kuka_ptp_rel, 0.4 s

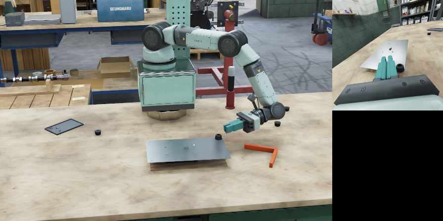R joints -52 83 1 68 -59 99 -25, 421 201 96, 33 -93 -13, -94 -34 0, 5. Camera 2013 -197 838, -92 9 -38, 10 99 -2

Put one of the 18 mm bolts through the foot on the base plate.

PTP_REL {A1 -0.10, A2 -0.36, A3 -0.03, A4 1.28, A5 0.05, A6 -0.36, A7 0.72}
